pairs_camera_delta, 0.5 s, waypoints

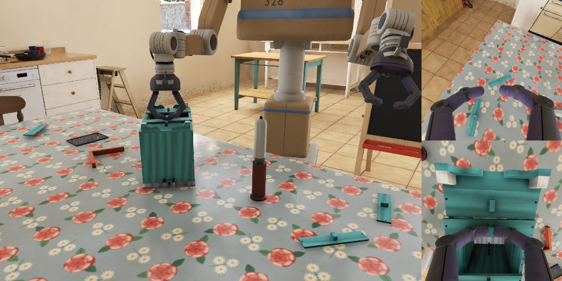R -140 -64 1103, 0 95 30, -100 2 -8, 3, tips 0 -11 129, 0 9 130. L 398 -74 784, -25 91 -33, -96 -21 18, 24, tips 0 20 130, 0 -20 131. Base. Camera 494, -1 -94 -33

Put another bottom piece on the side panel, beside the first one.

R: position x=-1 y=+2 z=+1 rotation rx=-0.4 ry=-0.5 rz=+1.4 grip=-3 thumb thumb_x=+0 thumb_y=+3 thumb_z=-1 index index_x=+0 index_y=-5 index_z=-2 | L: position x=+0 y=+0 z=+0 rotation rx=-0.1 ry=+0.0 rz=-0.1 grip=-1 thumb thumb_x=+0 thumb_y=+0 thumb_z=+0 index index_x=+0 index_y=-1 index_z=+0
